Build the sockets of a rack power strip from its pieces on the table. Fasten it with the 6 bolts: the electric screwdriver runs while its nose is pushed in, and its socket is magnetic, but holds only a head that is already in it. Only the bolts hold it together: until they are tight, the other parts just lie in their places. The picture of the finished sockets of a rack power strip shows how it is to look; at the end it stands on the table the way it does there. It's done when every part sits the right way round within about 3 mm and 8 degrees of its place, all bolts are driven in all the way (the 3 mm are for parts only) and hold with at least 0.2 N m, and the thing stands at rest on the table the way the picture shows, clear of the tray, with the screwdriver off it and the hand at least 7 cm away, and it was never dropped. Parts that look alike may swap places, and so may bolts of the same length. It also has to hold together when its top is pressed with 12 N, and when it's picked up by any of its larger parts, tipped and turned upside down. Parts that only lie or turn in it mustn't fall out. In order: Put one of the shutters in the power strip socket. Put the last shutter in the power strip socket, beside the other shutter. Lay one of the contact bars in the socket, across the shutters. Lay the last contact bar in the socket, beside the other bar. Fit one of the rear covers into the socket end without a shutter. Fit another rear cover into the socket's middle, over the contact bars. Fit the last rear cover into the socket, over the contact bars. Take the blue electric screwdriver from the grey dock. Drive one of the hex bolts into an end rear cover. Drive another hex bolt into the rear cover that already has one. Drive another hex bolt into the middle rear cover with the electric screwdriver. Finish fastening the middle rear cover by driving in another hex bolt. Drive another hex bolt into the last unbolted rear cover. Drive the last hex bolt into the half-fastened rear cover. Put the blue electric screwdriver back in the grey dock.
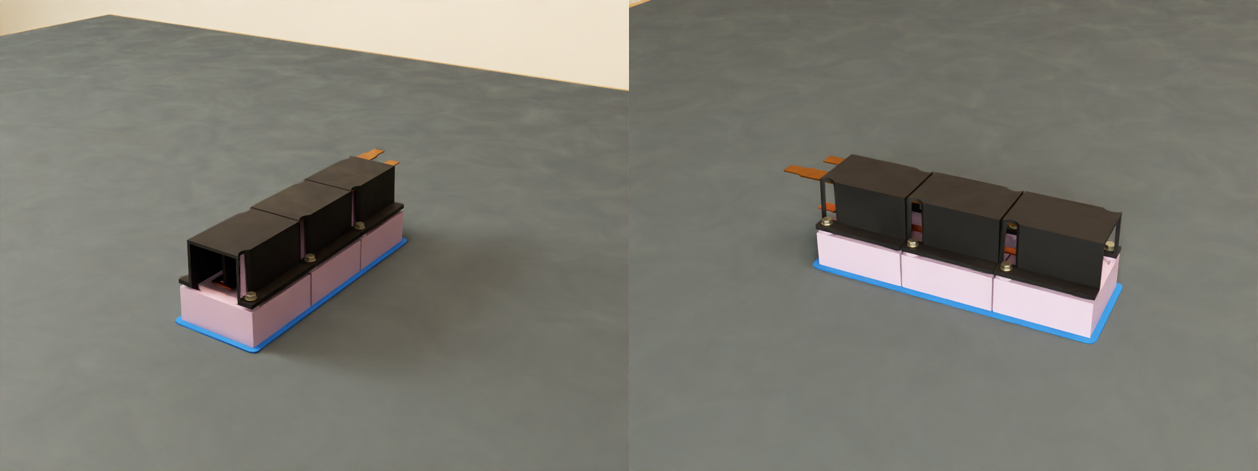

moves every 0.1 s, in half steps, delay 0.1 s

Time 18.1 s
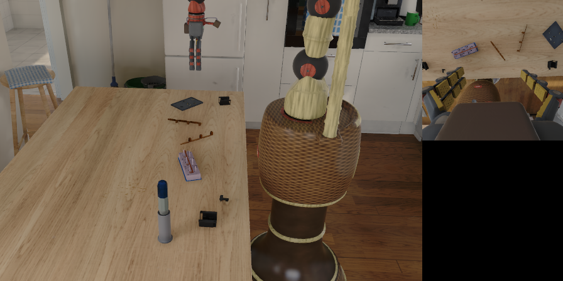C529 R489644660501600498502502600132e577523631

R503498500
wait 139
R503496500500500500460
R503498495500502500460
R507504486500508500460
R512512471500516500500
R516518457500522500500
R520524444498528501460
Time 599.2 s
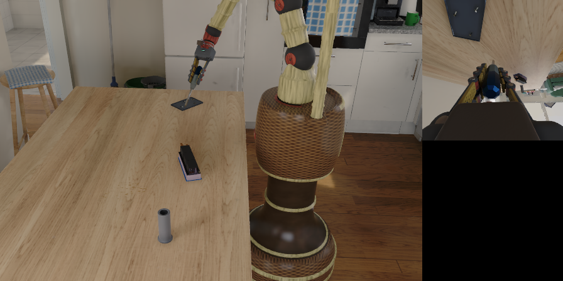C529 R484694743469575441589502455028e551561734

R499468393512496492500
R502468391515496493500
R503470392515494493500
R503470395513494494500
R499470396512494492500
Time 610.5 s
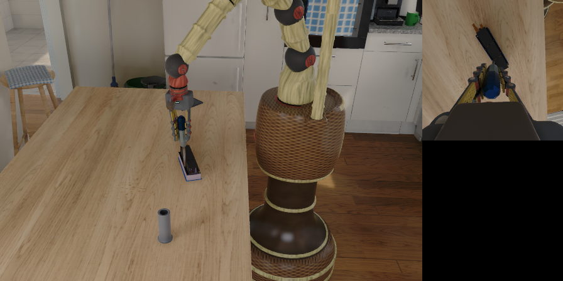C529 R481693601503600504597499475028e543555643

R505496503
R506496500
hold
R503496500
R501496502
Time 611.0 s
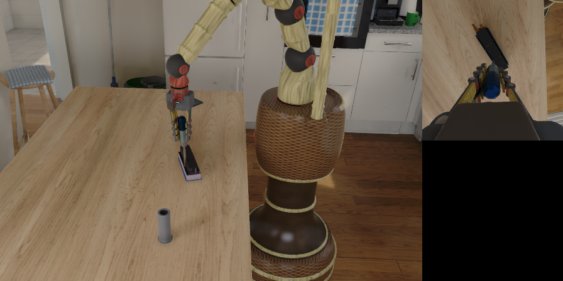C529 R481693601502600505597499475028e543555643

R500496503
R500496506
hold
R502496506
R505496503
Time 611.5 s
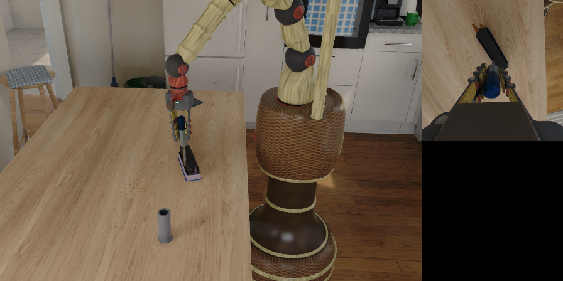C529 R481693601503600504597498475028e543555643

R506496500
R504496499
R500496497
R499496498
R500496503
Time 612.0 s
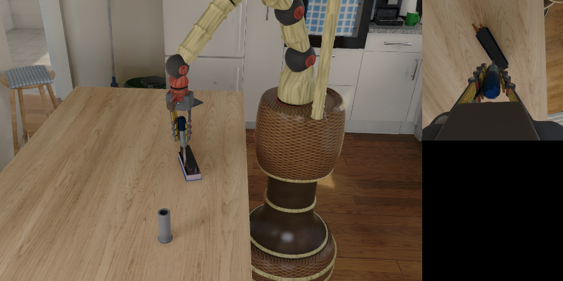C529 R481693600503600505597499475028e543555643

R502496506
hold
hold
hold
hold
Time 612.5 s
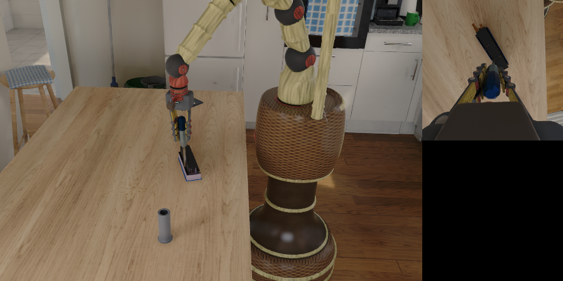C529 R481693601503600504597499475028e543555643

hold
hold
R503500503
R503502503
R503504503
hold
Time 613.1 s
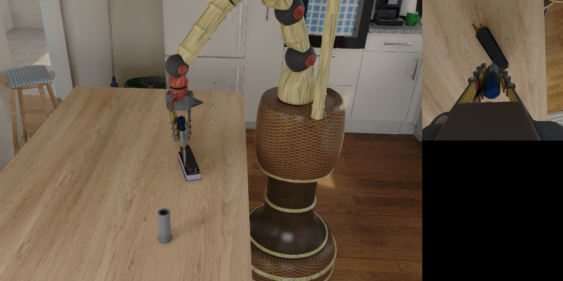C529 R481693600503600504597499475028e543555643

R503504503
R503504503
hold
R503504503
hold
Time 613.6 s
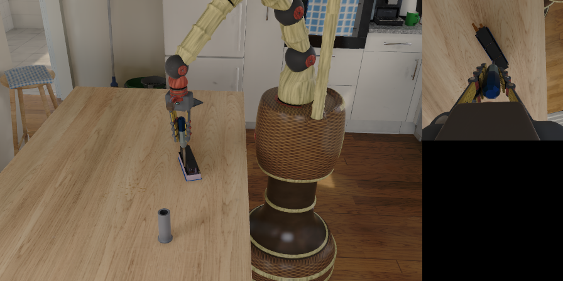C529 R481693600503600504597498475028e542556643

hold
R503504503
hold
hold
R503506503
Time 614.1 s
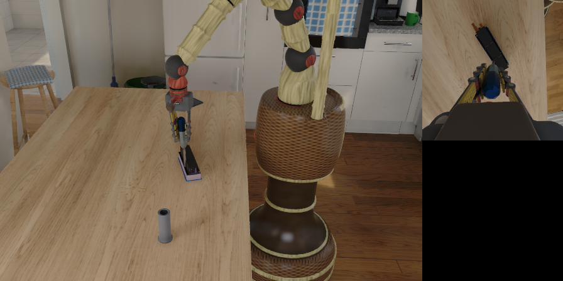C529 R481694600503600505597498475028e542556642

hold
R504504505
hold
hold
R503504503
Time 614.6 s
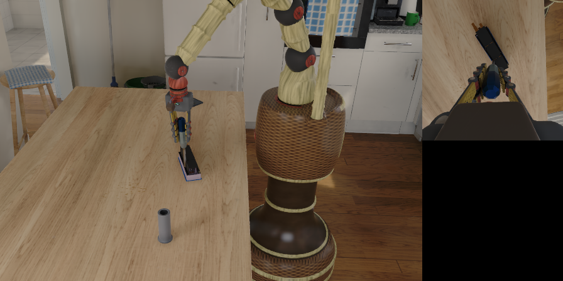C529 R481694600503600504597498475028e542556643

hold
hold
hold
R503506503
hold
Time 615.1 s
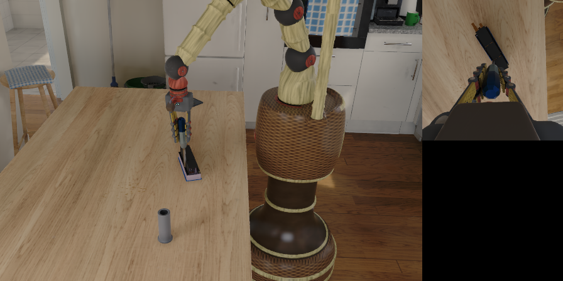C529 R481694600503600505597498475028e542556642

R503504503
hold
hold
hold
hold
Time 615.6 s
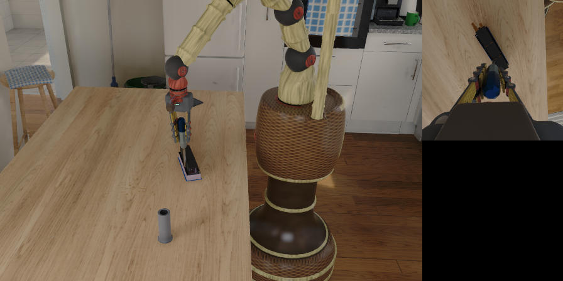C529 R481694600503600505597498475028e542556642

hold
Re502514499
hold
hold
hold
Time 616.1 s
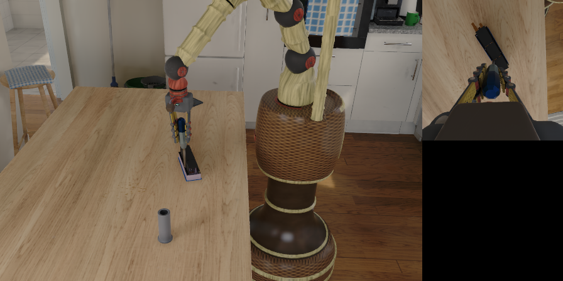C529 R481694600503600505597498475028e543557643

hold
hold
R504506505
hold
hold
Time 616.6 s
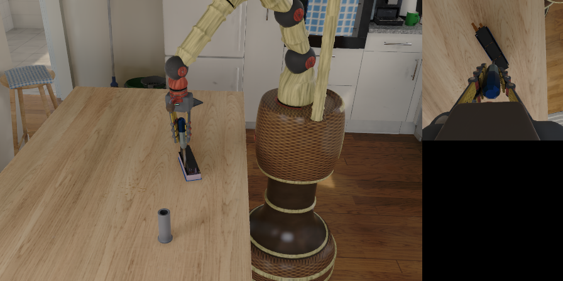C529 R481694600503600505597498475028e543557643

R503502503
R503504503
hold
hold
hold
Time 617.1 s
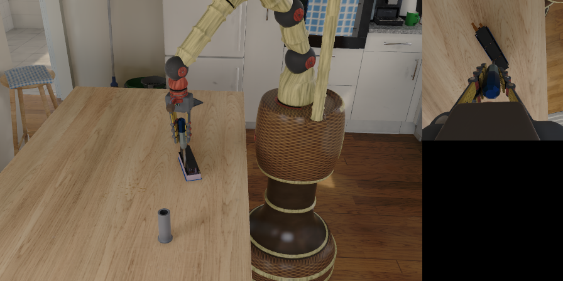C529 R481694600503600505597498475028e542558643

hold
hold
hold
hold
hold
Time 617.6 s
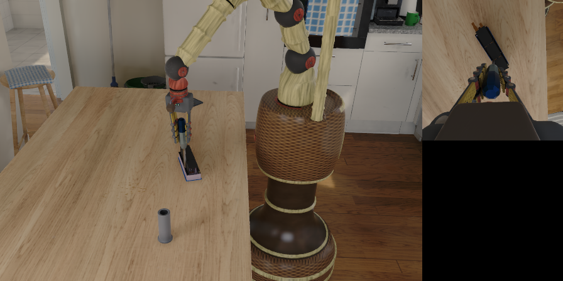C529 R481694600503600505597498475028e542557643

hold
R504506505
hold
hold
R503504503501500502500
hold
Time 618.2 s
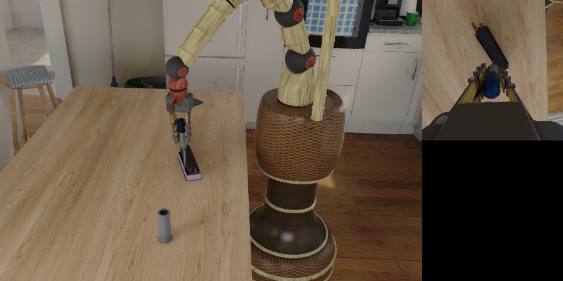C529 R481695600503600504597498475028e542557643

hold
hold
hold
hold
hold
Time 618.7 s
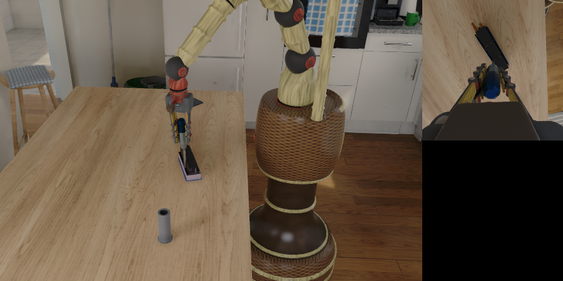C529 R481695600503600505597498475028e542558643

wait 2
R501502504
R500502503502500499500
R494502502502500496500
R490502501504500492500
R480500498506500485500
R473504496507500481500
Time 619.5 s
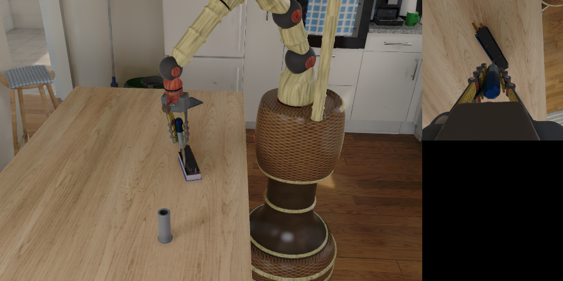C529 R478694600512599507596490475028e537562641

R468504493509500477500
R465504493509500474500
R468498493508500478500
R473488496506500485500
R484474500503500495500
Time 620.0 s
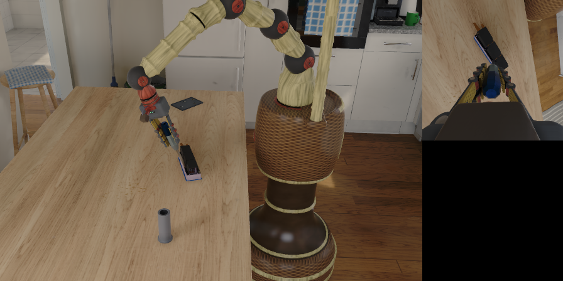C529 R469695597535593514592470474028e521578635

R497466503500500497500
R507464502498500504500
R517462504496498511500
R529464507494498521500
R542466509493500529500
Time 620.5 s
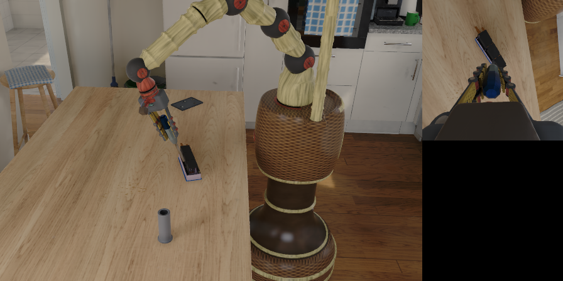C529 R472686598525596511594478475028e528569638

R550472513493500532500
R549478511492498531500
R535486510494498524500
R522492508496500514500
R511496504498500507500
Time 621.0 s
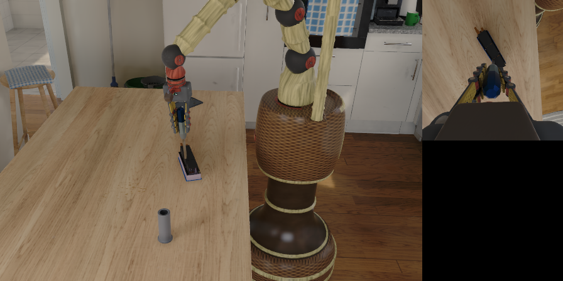C529 R481683600504600506597498476028e546554645

hold
hold
hold
hold
R503494503
hold
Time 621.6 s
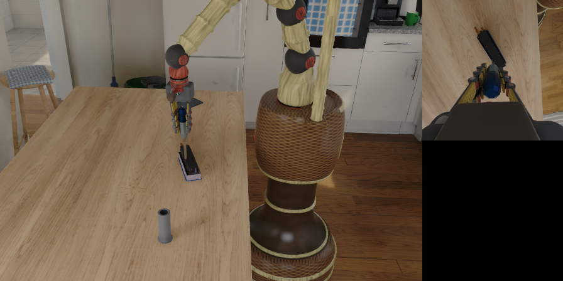C529 R482684600503600506597499476028e547553645

hold
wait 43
R502492509500498500500
R503490519500494500500
R501486536500488500500
R499484558500482500500
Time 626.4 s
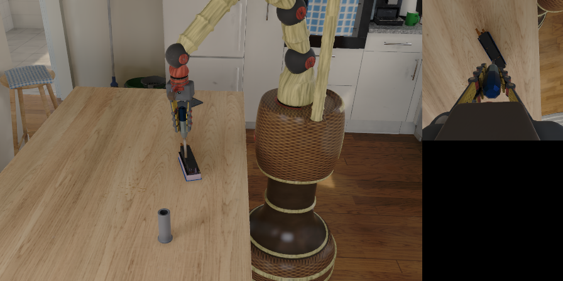C529 R481683605502600506599499483028e548552647

R499480577498476501500
R501480588501470502500
R502482595501468502500
R500488599501466502500
R500492599500466500500
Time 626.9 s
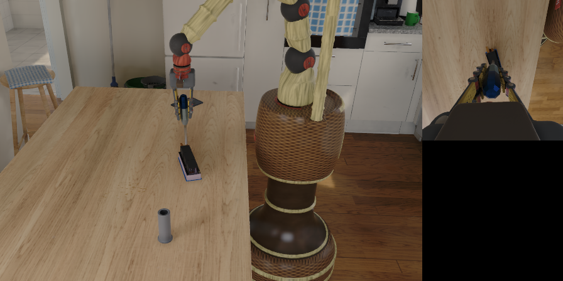C529 R481680627500600505600500508028e553546659

R500492597503466500500
R500494597503466500500
R500496597501466502500
R503498597500466500500
R505496595501466502500
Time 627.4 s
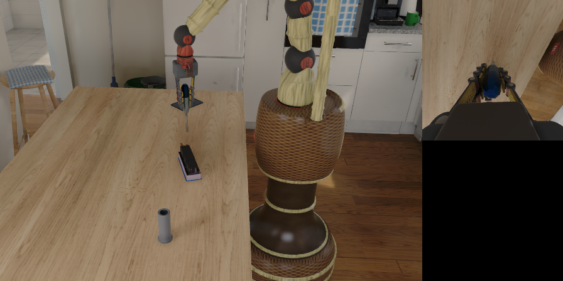C529 R480680653498600504592500539028e558543670

R508494596501466502500
R503492597501466502500
R501494601502466499500
R500500602502466499500
R499504601501466502500
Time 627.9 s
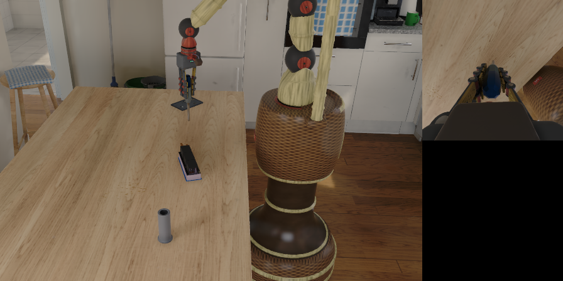C529 R480680682496600502573501568028e561541680

R497504599501466502500
R499504598501466502500
R499506598503466500500
R502510598503466500500
R502512598500466500500
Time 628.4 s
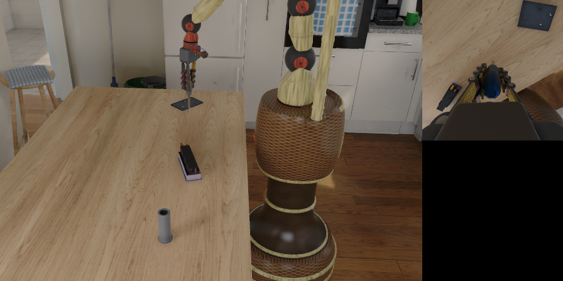C529 R479683705495600501551502586028e559542689

R500510597500466500500
R502506598501468502500
R502508598501468502500
R501510601503466500500
R499514601502466499500
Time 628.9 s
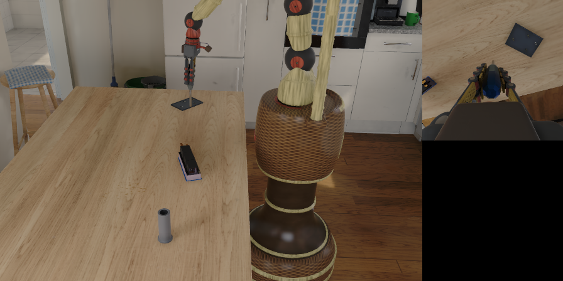C529 R479686731495600498522503597028e555545700

R497516599500468500500
R499520598501468502500
R500522597503468500500
R500522587503470500500
R499520574501472502500
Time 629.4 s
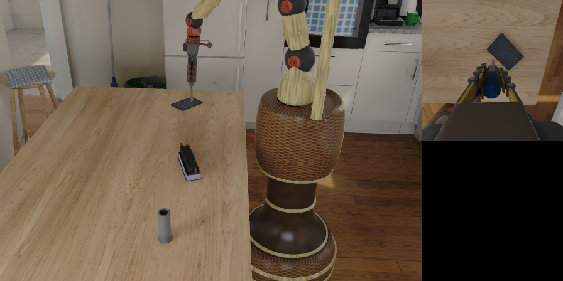C529 R477694759496600496490504599028e548553715

R500516555501478502500
R500508537502486499500
R501502520502492499500
hold
R502496499
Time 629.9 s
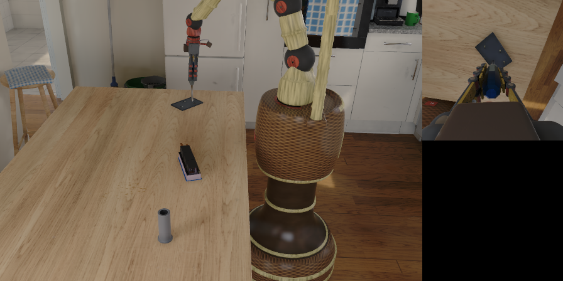C529 R477696766497600496480504598028e546556721

hold
hold
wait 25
R504496499
R506498500
R510500502
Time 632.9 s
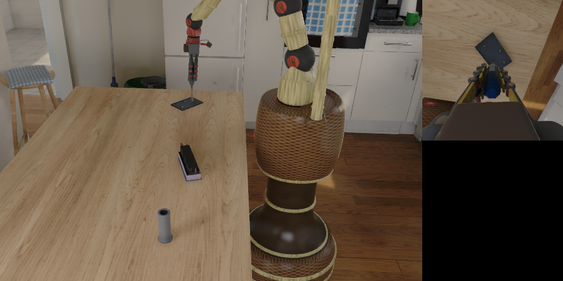C529 R477696766497600496480503598028e545557721

R511500501
R510502499
R506502498
R503502497
R502502499
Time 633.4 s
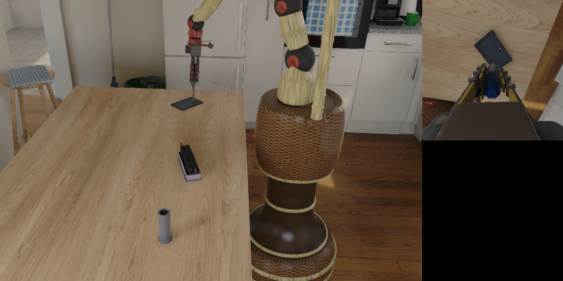C529 R479698767497600496480503598028e546557722

R502500499
R503494497
hold
R502494499
hold
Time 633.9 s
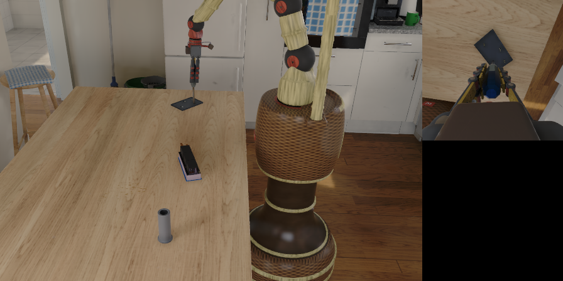C529 R479699767497600496480503598028e545557722

hold
hold
hold
hold
R502496499
hold
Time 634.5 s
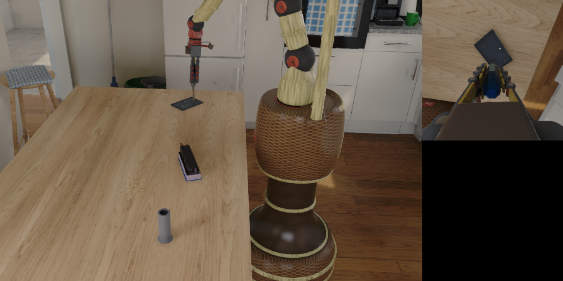C529 R479699767497600496480503598028e545557722

R500496497
R502496496
hold
R506496498
hold
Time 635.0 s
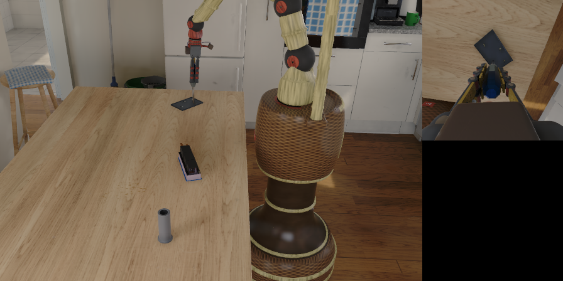C529 R479699766497600496480503598028e545557722

R504496502
R501496502
R498496501
R499494498
R502494496
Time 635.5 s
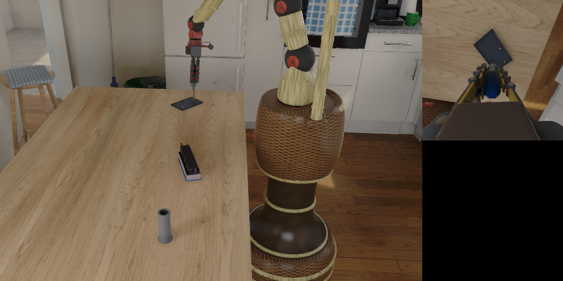C529 R479699767497600496480504598028e545558722

hold
hold
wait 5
R502496499
R502498499
hold
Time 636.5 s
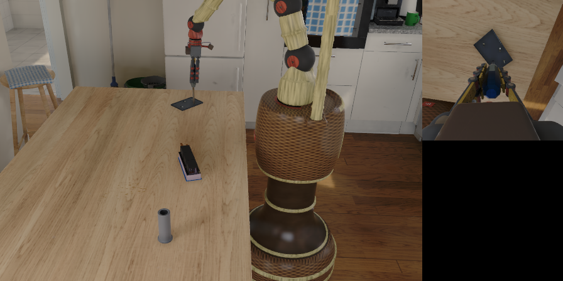C529 R479699767497600496480503598028e545558722

R503494497
hold
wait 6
R502496499
hold
R502496496501502502500
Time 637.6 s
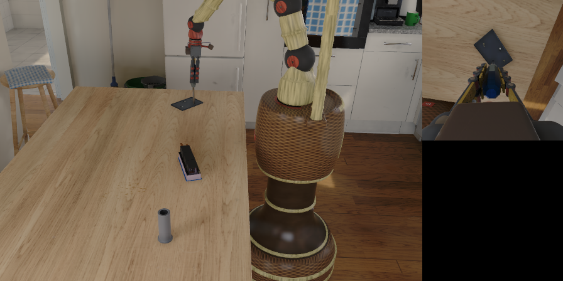C529 R479699767497600496480503598028e545557722

R502498496501508502500
R499498493500524500500
R495498488500542500500
R491496484500560500500
R489496481498574501500
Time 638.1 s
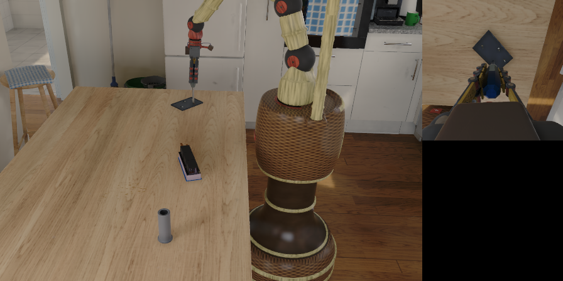C529 R478699766496600498503503600028e545557720

R489496481498582501500
R489496481500584500500
R489496481500584500500
R488496479500584500500
R488496479498584501500
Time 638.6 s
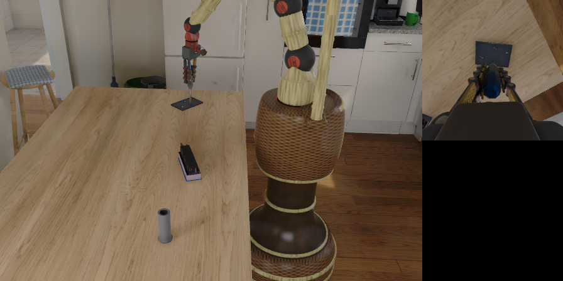C529 R476699761495600501571502570028e543557717

R488496479498584501500
R489496481501584502500
R488496479501584502500
R488496479500580500500
R488494479498572501500
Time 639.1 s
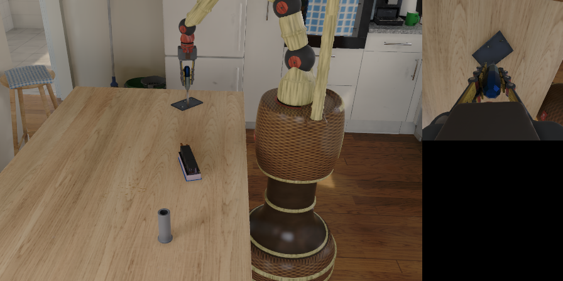C529 R473699755498600505600502494028e540558714

R493496480498554501500
R497496481501536502500
R501496486500518500500
R501494489
R502492493
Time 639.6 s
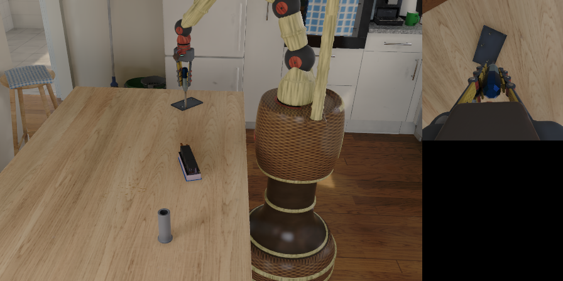C529 R472699751499600505594503465028e539558712

R502488496
R504486502497502503500
R506486510490504506500
R515490527479506510500
R522496542469510513500
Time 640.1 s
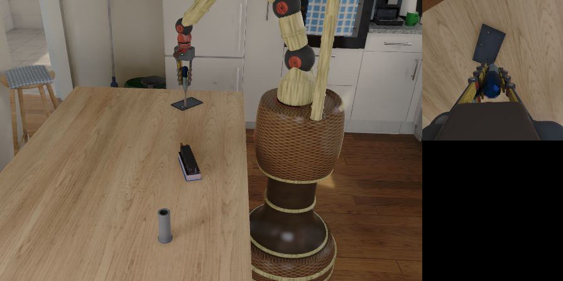C529 R472698752496600500593503463028e541557716

R527504553462514517500
R528508558459514519500
R528512552460512521500
R529516546460508521500
R526522543461504522500
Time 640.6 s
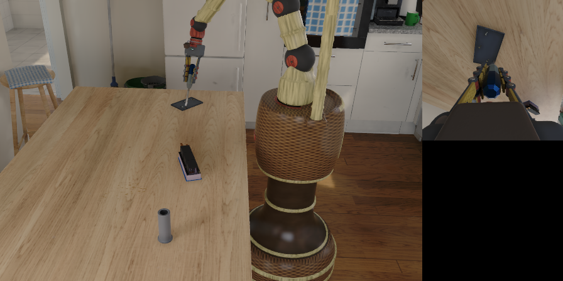C529 R479701766478590463588502452028e546566737

R526530543461502522500
R525536545461502522500
R523540543460502524500
R521542540460500524500
R518542537461500522500
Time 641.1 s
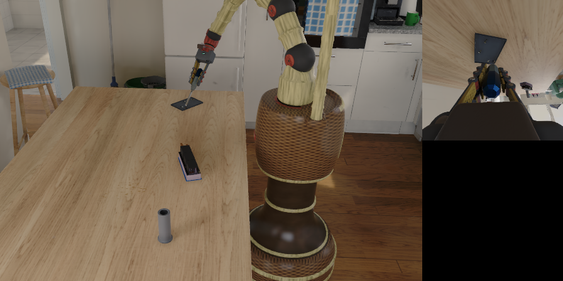C529 R484711777462567437587502450028e549590762

R515540530463502521500
R514538522466502521500
R509532514473502518500
R504522507482502510500
R501510502491500505500
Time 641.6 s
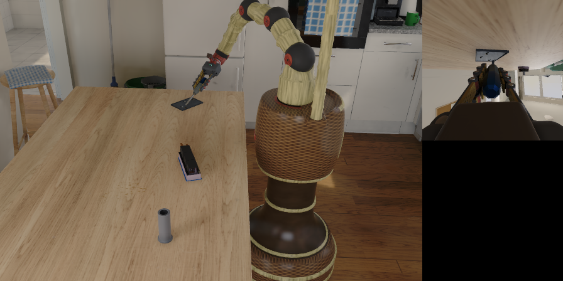C529 R487721784453538420586501450028e551617776

hold
hold
hold
hold
hold
